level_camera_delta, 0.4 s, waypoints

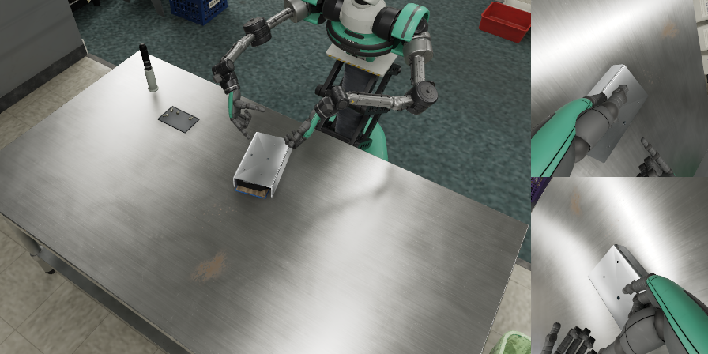R -43 1153 1194, 85 27 -46, -47 78 -41, 68, tips 21 -8 124, 15 106 124, 6 44 75, -10 41 70, -22 39 63. L 54 1145 1157, -96 17 20, -3 -84 54, 0, tips 64 -95 80, 23 -80 105, 5 -84 111, -13 -78 106, -31 -68 91. Base. Camera 1349, 0 77 63, 100 1 0

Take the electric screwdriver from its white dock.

R500496503501500500501t494497499i500498501m500500499r500499496l501501497 L499497502499502501500t501500500i500511494m500513493r501511493l501509494
